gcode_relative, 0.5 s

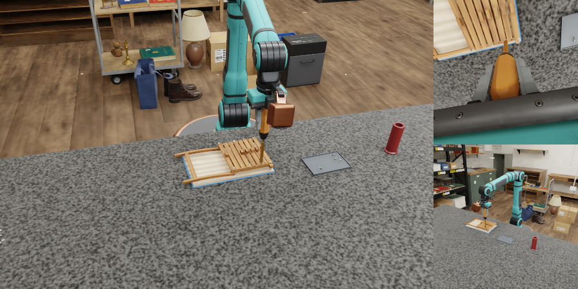R 586 -251 191, 1 0 -100, 28 96 0, 31. Base. Camera 1378 -928 855, -69 43 -58, 53 85 0

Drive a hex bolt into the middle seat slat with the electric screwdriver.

G91 G1 X2.1 Y0.0 Z-1.1 A0.0 B0.0 C0.0 S21.3
